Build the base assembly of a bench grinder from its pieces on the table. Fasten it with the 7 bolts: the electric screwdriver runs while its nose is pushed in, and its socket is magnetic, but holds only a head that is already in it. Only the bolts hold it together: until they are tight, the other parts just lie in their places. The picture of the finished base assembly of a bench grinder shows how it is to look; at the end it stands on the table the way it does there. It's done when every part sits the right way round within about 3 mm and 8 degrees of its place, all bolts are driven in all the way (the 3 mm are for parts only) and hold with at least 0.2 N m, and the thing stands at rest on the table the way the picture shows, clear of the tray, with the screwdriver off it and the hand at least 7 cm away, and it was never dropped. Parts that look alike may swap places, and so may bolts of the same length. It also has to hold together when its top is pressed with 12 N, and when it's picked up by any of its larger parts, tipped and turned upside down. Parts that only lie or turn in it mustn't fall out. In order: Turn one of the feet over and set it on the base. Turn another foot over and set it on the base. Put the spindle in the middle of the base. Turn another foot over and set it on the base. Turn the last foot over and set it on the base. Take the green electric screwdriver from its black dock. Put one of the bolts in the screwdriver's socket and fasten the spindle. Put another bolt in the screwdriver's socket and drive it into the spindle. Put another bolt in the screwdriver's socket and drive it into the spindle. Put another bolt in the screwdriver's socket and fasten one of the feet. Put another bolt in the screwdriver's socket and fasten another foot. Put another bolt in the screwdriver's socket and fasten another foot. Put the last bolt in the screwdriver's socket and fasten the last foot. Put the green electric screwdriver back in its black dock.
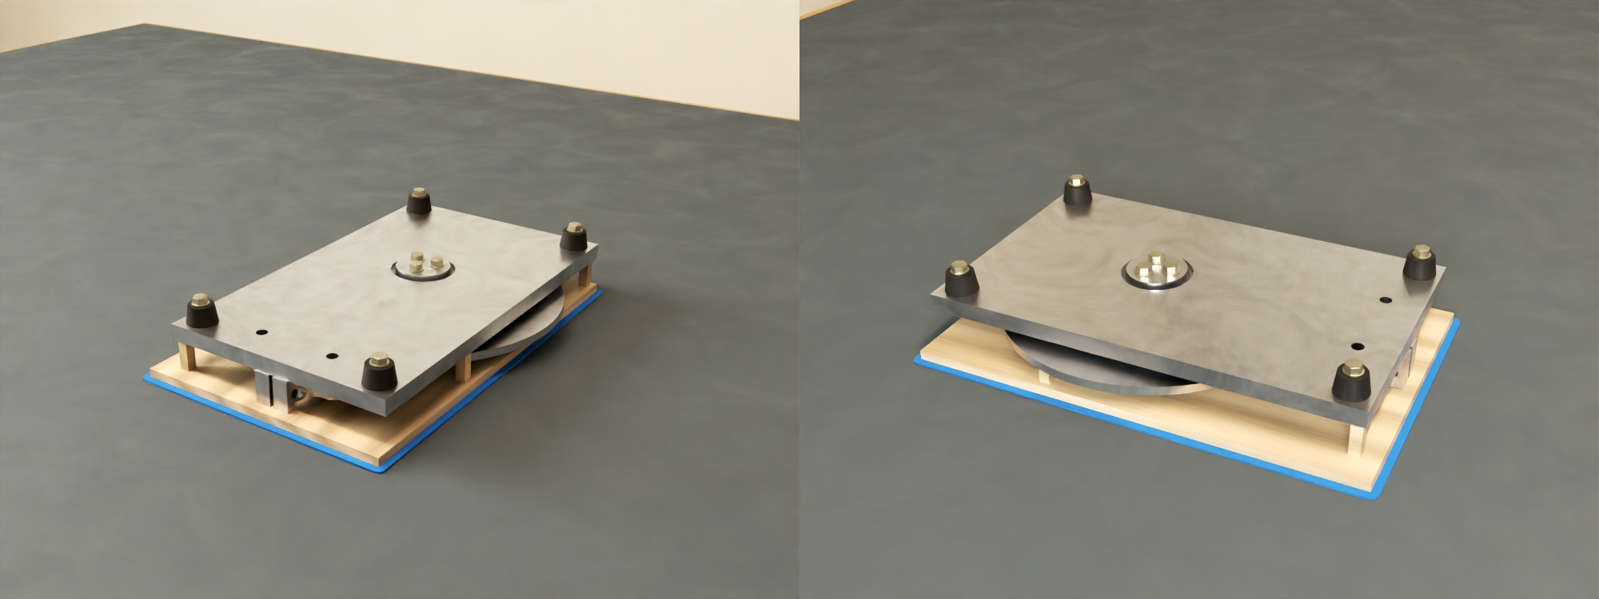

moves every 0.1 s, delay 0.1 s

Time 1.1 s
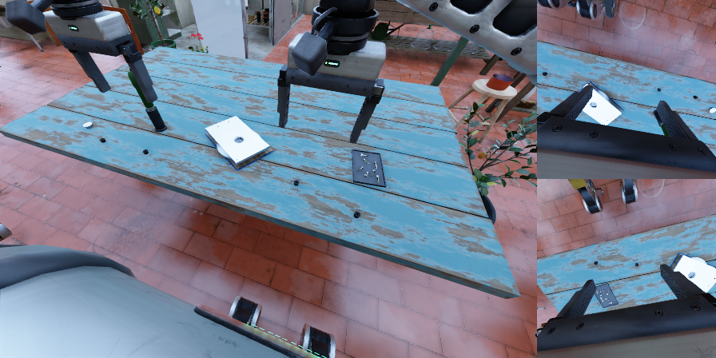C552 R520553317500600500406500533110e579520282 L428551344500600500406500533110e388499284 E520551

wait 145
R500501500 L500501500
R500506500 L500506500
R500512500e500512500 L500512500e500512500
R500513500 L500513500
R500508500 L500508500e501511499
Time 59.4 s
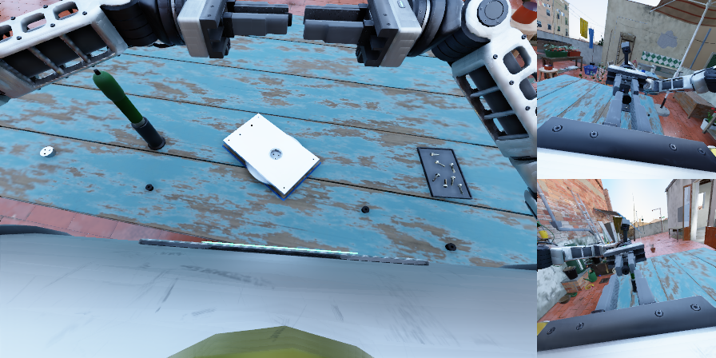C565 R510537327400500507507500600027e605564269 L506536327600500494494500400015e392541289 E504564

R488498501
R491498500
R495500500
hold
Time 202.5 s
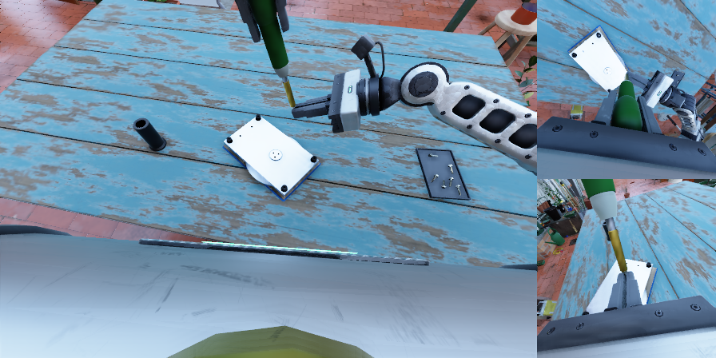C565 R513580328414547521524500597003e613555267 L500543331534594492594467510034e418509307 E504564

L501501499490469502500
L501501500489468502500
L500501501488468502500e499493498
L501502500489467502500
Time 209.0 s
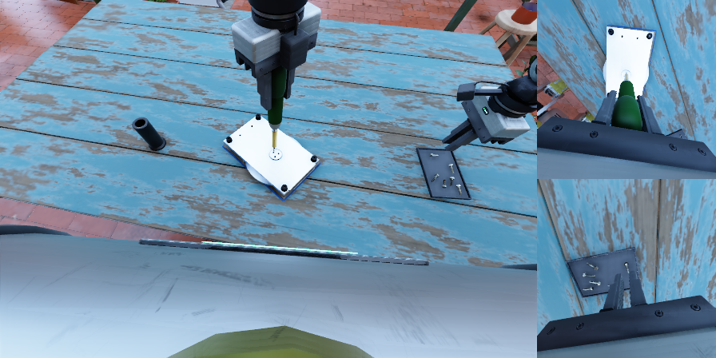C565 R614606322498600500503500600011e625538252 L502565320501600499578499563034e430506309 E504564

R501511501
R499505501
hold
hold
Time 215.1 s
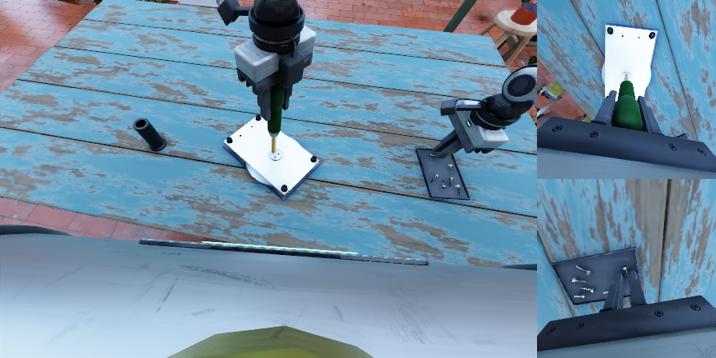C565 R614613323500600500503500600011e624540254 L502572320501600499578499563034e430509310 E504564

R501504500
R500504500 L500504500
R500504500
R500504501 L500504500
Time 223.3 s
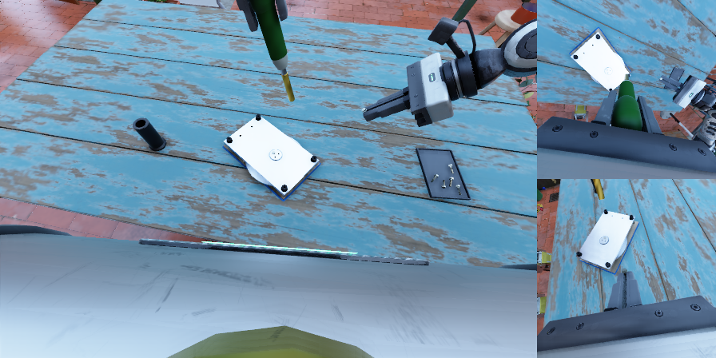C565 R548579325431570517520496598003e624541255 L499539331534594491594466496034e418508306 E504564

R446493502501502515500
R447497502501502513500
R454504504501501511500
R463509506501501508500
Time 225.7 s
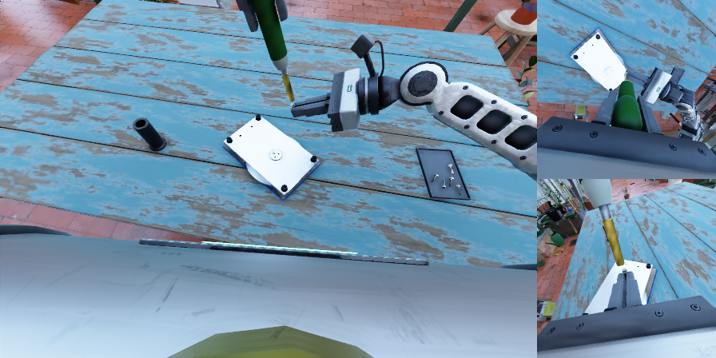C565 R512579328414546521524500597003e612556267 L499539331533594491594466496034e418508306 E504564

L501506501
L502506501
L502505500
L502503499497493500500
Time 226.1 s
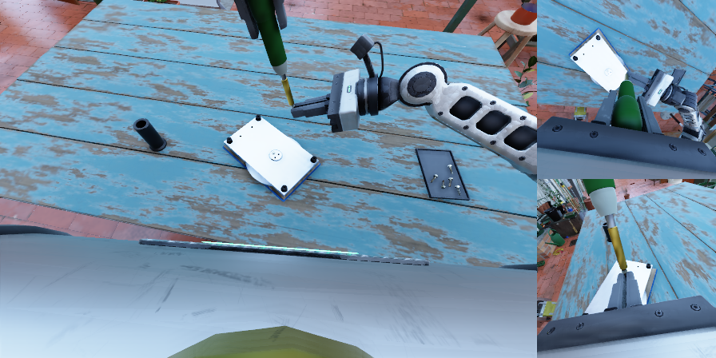C565 R512580328414546521524500597003e612556267 L500542331533594492594466496034e418509307 E504564

L501502499493483501500
L500501499490474502500e498495498
L500501499489470502500
L501501500489468503500
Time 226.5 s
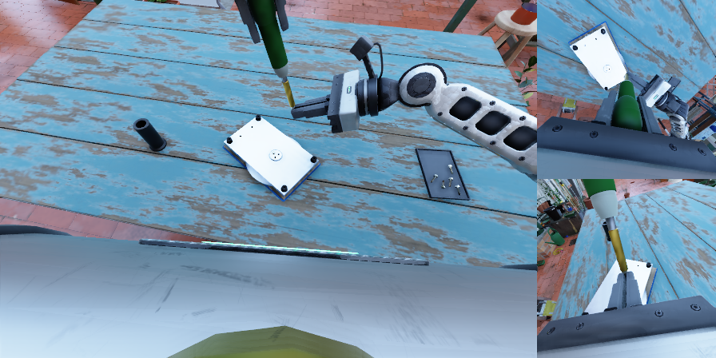C565 R513580328414547521524500597003e612556267 L500543331534594491591469526034e417508306 E504564

L501501500489468503500e499493498
L501501500489468503500
L500500500489467502500
L500501500489467502500
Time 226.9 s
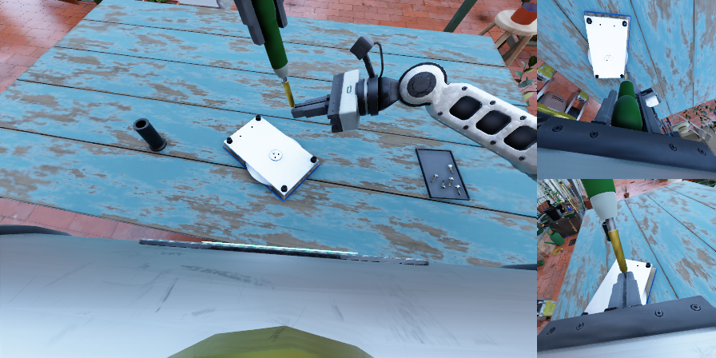C565 R513580328414547521524500597002e612556267 L500543331534594492569481570034e417506305 E504564

L500500500489468503500e499492497
L501499500490472503500
L501499500493479502500
L500500500498491500500
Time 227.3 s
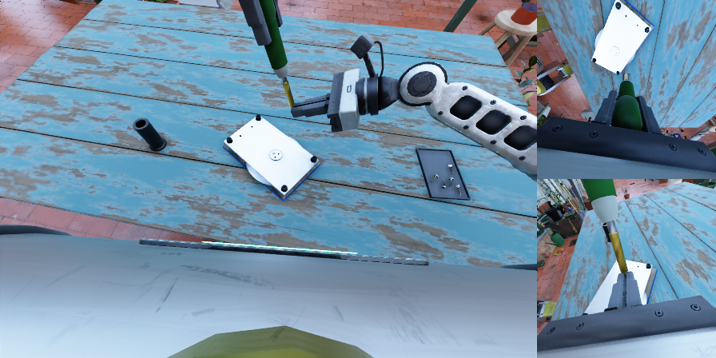C565 R512580328414546521524500597003e612556267 L500543331534594492532497595034e417503305 E504564

L500500500502505499500
L500499500503509499500
hold
L500499499501502500500
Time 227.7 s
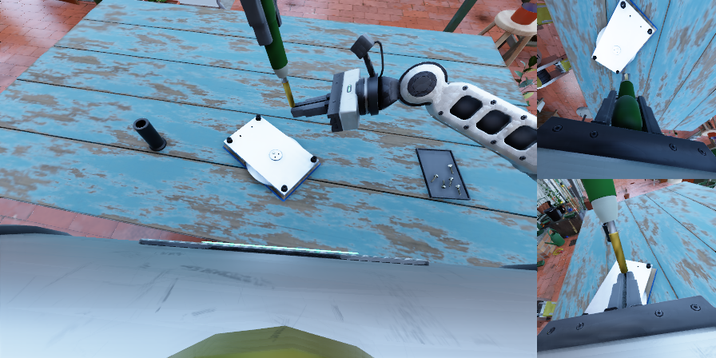C565 R512580328414546522524500597003e612556267 L500543331534594492535495594034e417504305 E504564

hold
L500500500
hold
hold
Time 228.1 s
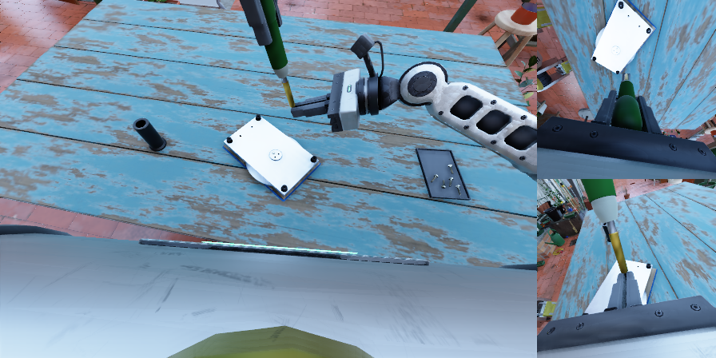C565 R512580328414546521524500597003e612556267 L500543331534594492536495593034e417504305 E504564

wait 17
R500500500500500500514
R500500500500500500510
hold
hold
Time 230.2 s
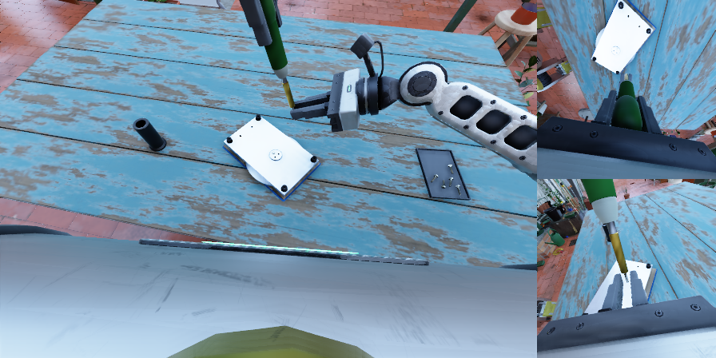C565 R512580328414546521524500597013e612556267 L500544331534594492536495593034e417504305 E504564

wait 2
R500500499
R503498498
R508496497501499500500
R518491495507495497500 L501499497501501500500
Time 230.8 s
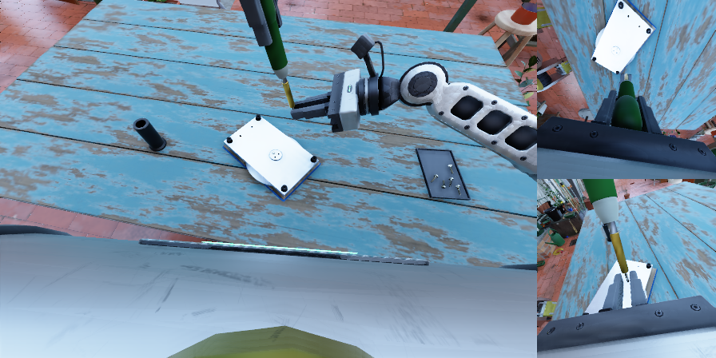C565 R513579328414546521524500597013e612556266 L500544331534594492536495593034e417504305 E504564

R528488492515491492500 L502501493502503501500
R536490488524485487500 L505506483504508505500
R540495486530480484500 L507513475506515509500e513491502
R540500487532477483500 L507525472508523514500
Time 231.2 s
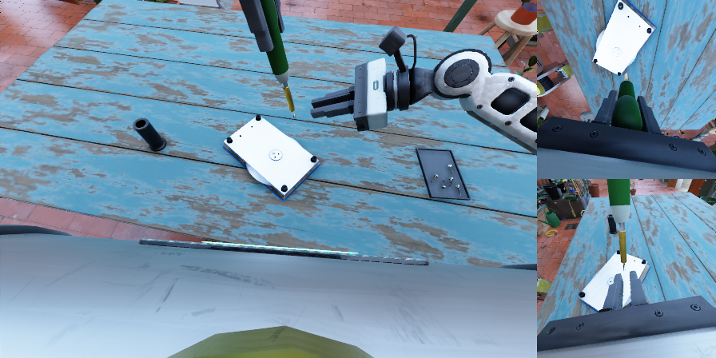C565 R524575325417551521510477597013e619551260 L501545328531595493541493591034e418503305 E504564

R537503490532475482500e512482482 L504536474509529517500
R533505490530473482500 L501538482507525515500
R532506489530472483503 L500532491504518511500
R531506489529471483500 L499521497502509506500
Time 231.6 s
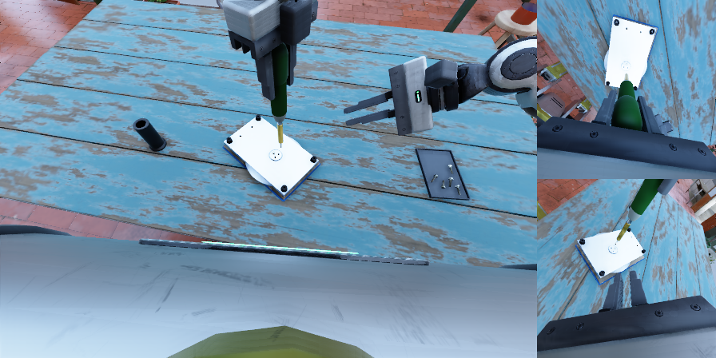C565 R542577319426564518461436566013e625542249 L503561317505600499575497567034e430503309 E504564

R531505490528470483500 L499511499
R530505491527469483496
R529506492526468484500 L500500500
R529507492525467484500
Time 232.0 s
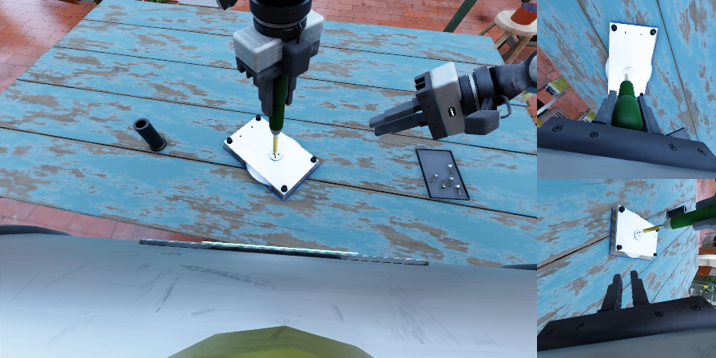C565 R556579315435575516426434510012e628537243 L503566316501600500578499563034e431505309 E504564

R528507491524466484500
R527508491522465485500
R527508492521464485500
R528508492520464485500
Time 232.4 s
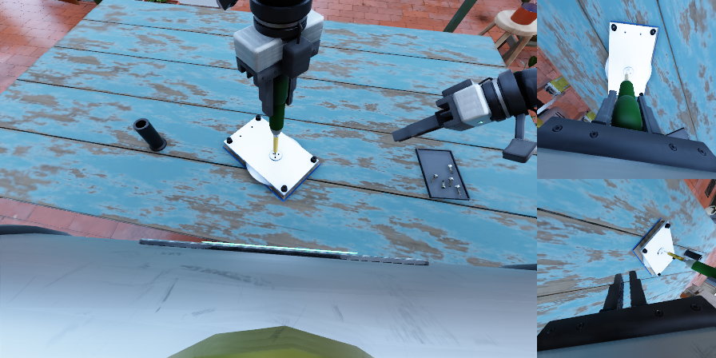C565 R566582312445582513422454457012e629534240 L503566316502600500578499563034e431505309 E504564

R528508492518463485500
R529508492517462486500
R529509492516461486500
R528510491515460486500
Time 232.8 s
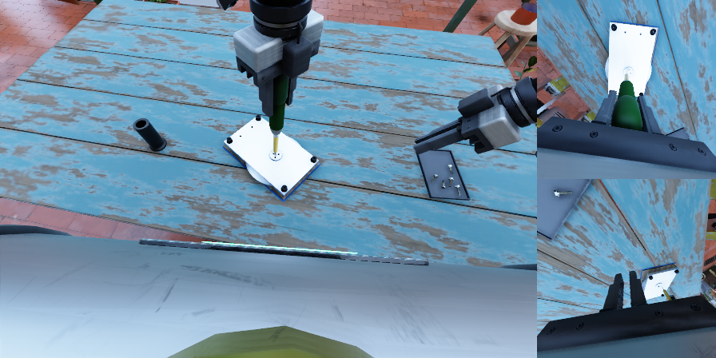C565 R579585308457590510453488413012e629530236 L503566316502600499578499563034e431505309 E504564

R527510491513460487500
R528510491511459488500
R529511490510459488500
R529511490509459488500
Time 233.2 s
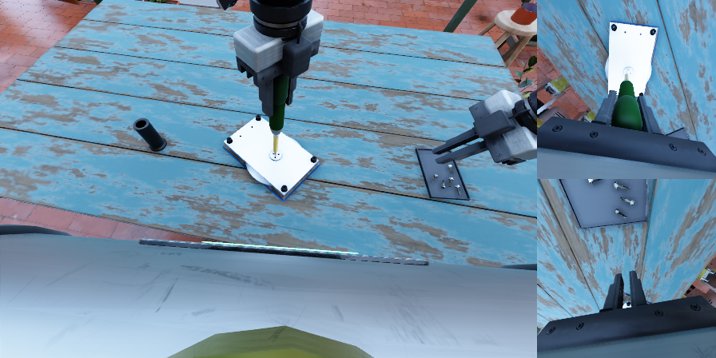C565 R591590305470595507512511401012e630527233 L503566316502600500578499563034e431505309 E504564

R529511490508458488500
R532512490506457489500
R534513490505457489500
R536514490503457489500
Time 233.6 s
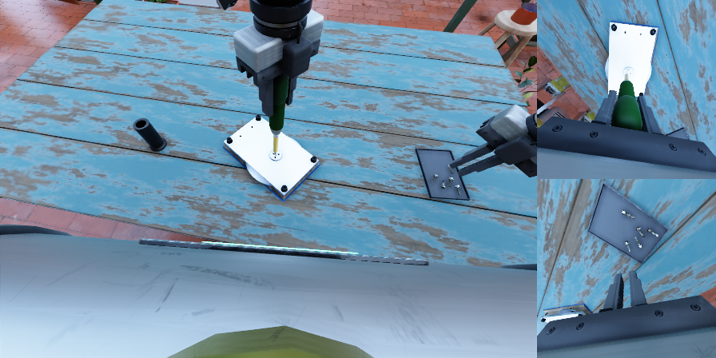C565 R606595300485599503575513435012e630522230 L503566316502600500578499563034e431505309 E504564

R536517490502458490500
R527524492500464492500
R516529494499472494500
R506523498500484496500
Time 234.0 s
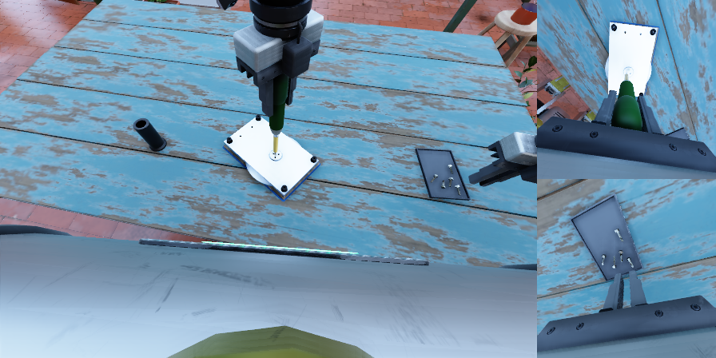C565 R619603296497600500598503482012e630522229 L503566316502600500578499563034e431505309 E504564

R501513499
R499505500
R499501500500500500500
hold
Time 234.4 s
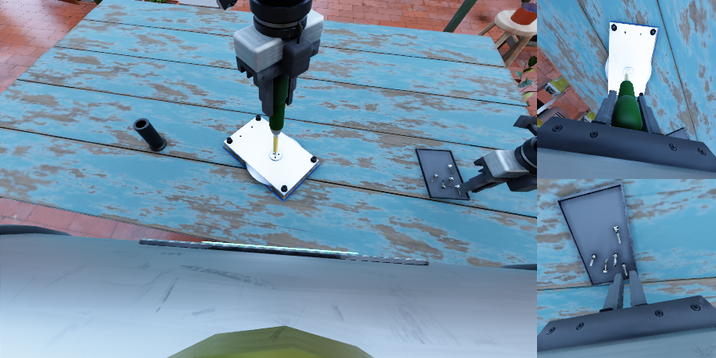C565 R620610296500600500600500496012e630525231 L503566316502600500578499563034e431505309 E504564

hold
R500500500
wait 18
L500500500
L500501500
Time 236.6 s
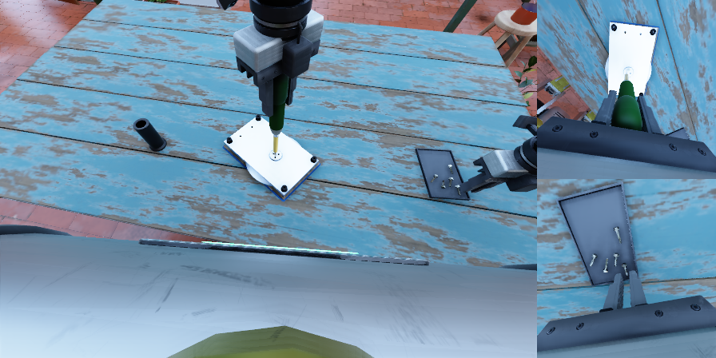C565 R620610296500600500600500496012e630525231 L503566316502600500578499563034e431505309 E504564

L500502499
L500503499
L500504500
L500504500
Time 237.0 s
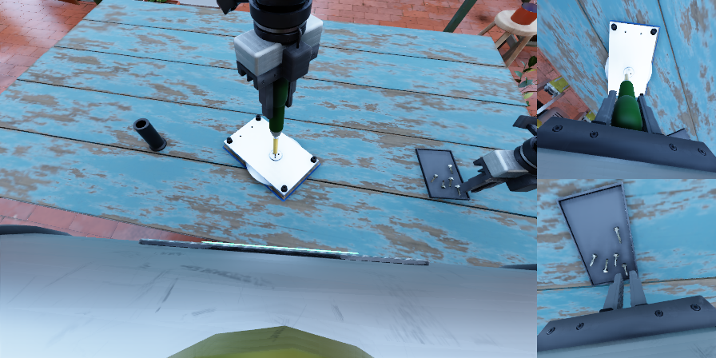C565 R620610296500600500600500496012e630525231 L503567316501600500578499563034e431505309 E504564

L500503500
L500503500
L500504500
L500504500
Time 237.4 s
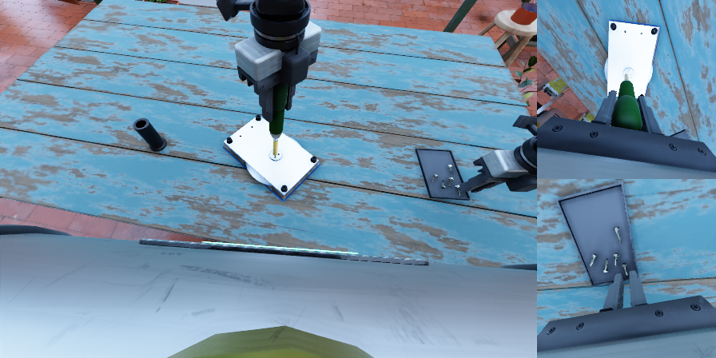C565 R620610296500600500600500496012e630525231 L503569316502600499578499563034e431507310 E504564

L500503500
L500503500
L500502500
L500502499
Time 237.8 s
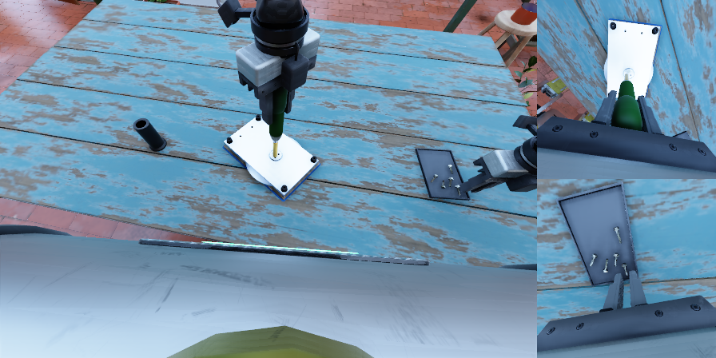C565 R620610296500600500600500496012e630525231 L503571316502600499578499563034e431508310 E504564

L500502499e501498499
L500499500
hold
hold
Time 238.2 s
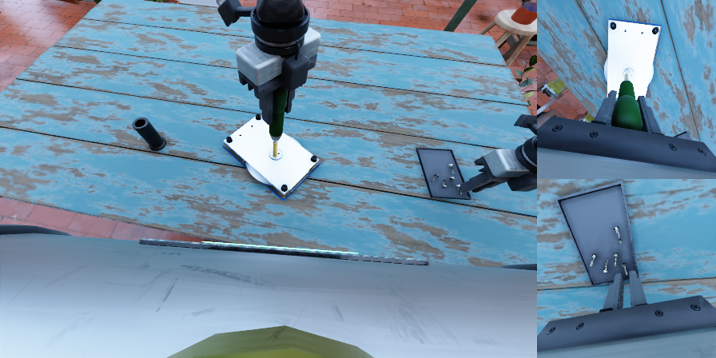C565 R620609296500600500600500496012e630525230 L503570316501600500578499563034e431506310 E504564

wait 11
R500501500
L500500500
R500503500 L501502499
R500505500 L500505499
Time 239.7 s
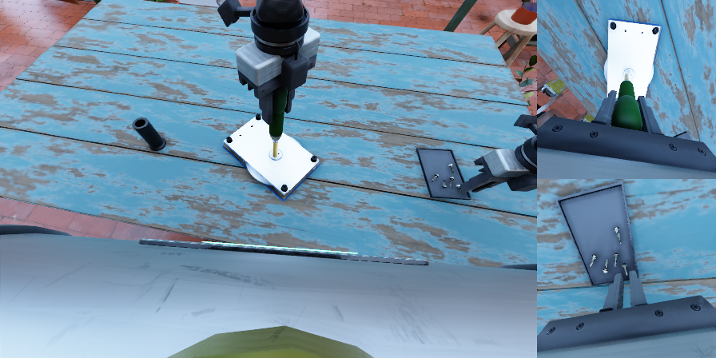C565 R620609296500600500600500496012e630525230 L503571316501600499578499563034e431506310 E504564

R500506500 L500506500
R500505500
R499505501 L500504500
R499505501
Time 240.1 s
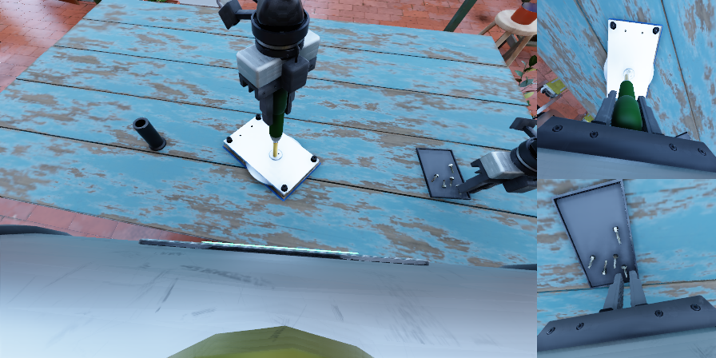C565 R620611296500600500600500496012e630526231 L503571316501600500578499563034e431507310 E504564

R500505501 L500505500
R500505501
R500505501
R500505500 L500504500
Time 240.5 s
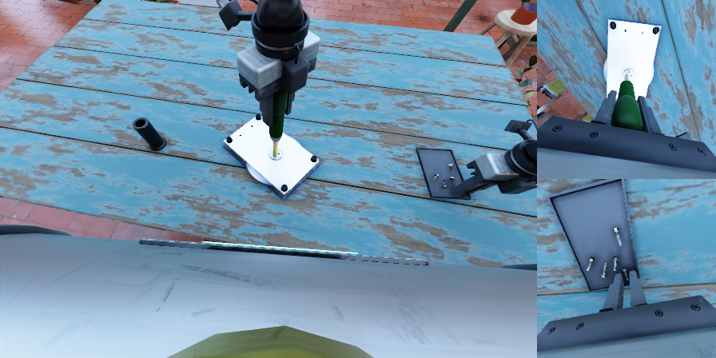C565 R620614296500600500600500496012e630528232 L503572316501600500578499563034e431507310 E504564

R500504500
R500503500 L500505500
hold
hold
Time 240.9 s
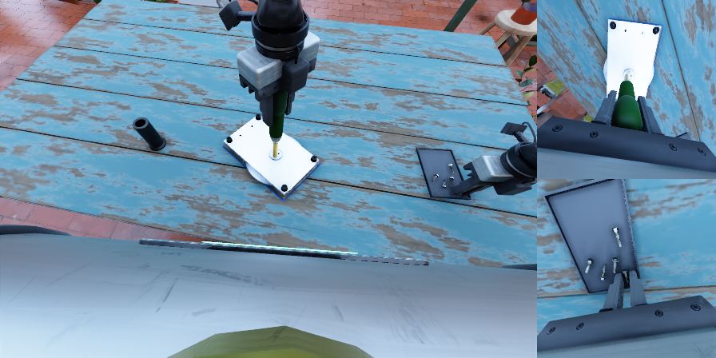C565 R620615296500600500600500496012e630528232 L503572316501600500578499563034e431507310 E504564

R500501500500500500488
hold
L500505500
hold
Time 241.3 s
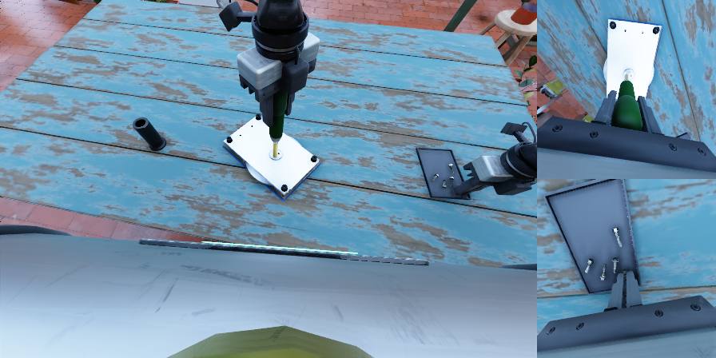C565 R620615296500600500600500496003e630528232 L503572316501600500578499563034e431507310 E504564

hold
hold
hold
hold
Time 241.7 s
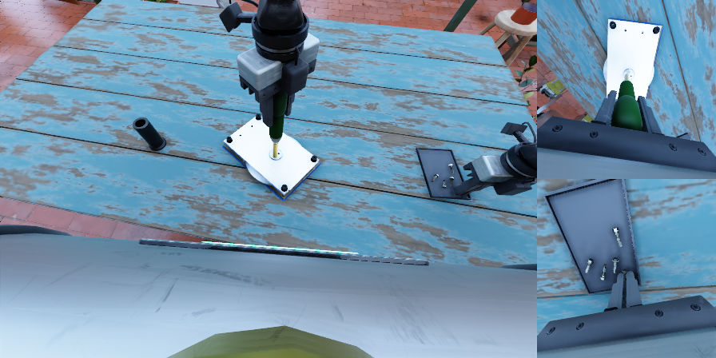C565 R620615296500600500600500496003e630528232 L503572316501600500578499563034e431507310 E504564

L500504500
L500505500
hold
hold
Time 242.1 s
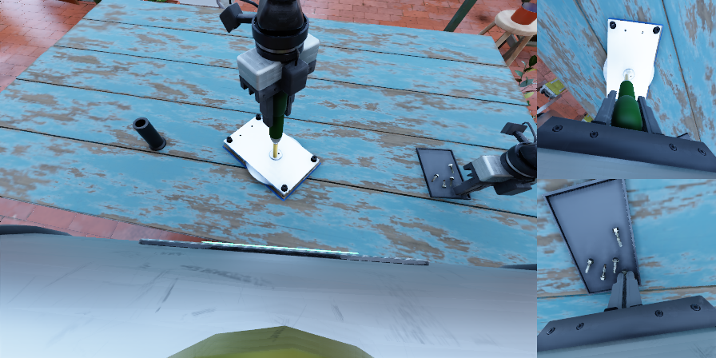C565 R620615296500600500600500496003e630528232 L503573316501600500578499563034e431507310 E504564

L500505500
hold
hold
hold
